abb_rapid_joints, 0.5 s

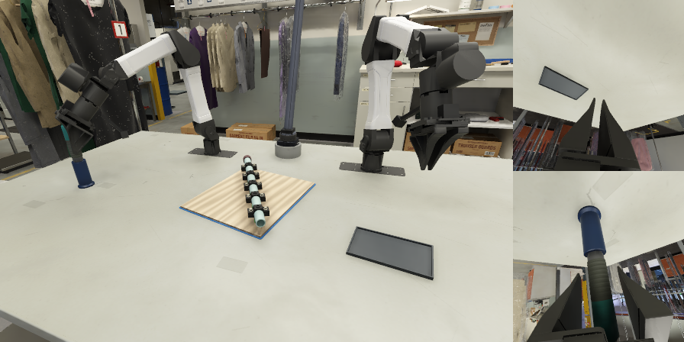R joints -34 8 105 21 90 0, 434 -549 125, 60 -40 -70, 56 83 1, 61. L joints -22 -14 116 53 88 -4, 312 403 128, 40 14 -91, -32 95 0, 12. Camera 971 268 381, -84 -35 -41, -37 93 -4
T_ROB_R: MoveAbsJ [-33.8,7.6,105.4,21.1,89.8,0.3], vmax, fine, tool0;
T_ROB_R: g_MoveTo 61.4;
T_ROB_L: MoveAbsJ [-22.5,-13.9,116.1,52.8,88.5,-3.7], vmax, fine, tool0;
T_ROB_L: g_MoveTo 12.1;

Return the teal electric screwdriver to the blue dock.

T_ROB_R: MoveAbsJ [-33.8,5.7,105.5,23.4,89.8,0.3], vmax, fine, tool0;
T_ROB_R: g_MoveTo 62.2;
T_ROB_L: g_MoveTo 12.5;
